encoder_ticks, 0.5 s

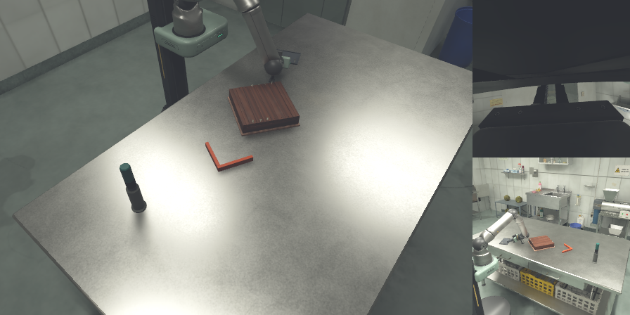R joints 12 56 10 96 48 78 29, 492 144 17, -39 83 -39, -90 -43 0, 14. Torso joints 430. Base. Camera 1252 -1091 933, -42 51 -75, 77 64 0
2180,2689,2157,3135,2594,2934,2374,14,430,0,0,2048

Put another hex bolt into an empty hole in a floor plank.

2181,2691,2157,3136,2594,2933,2372,6,430,0,0,2048
